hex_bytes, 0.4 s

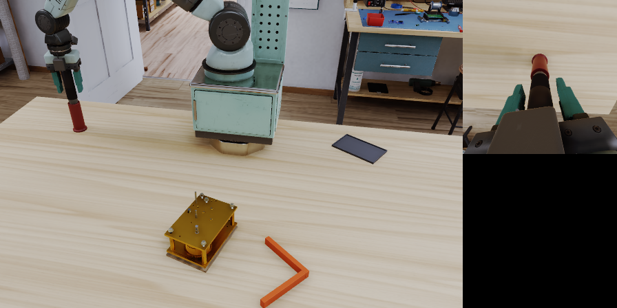R -532 562 1214, 0 100 0, -100 0 -7, 54. Camera 719, 0 56 83, 100 0 0

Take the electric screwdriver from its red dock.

8018027FC800800800FFF
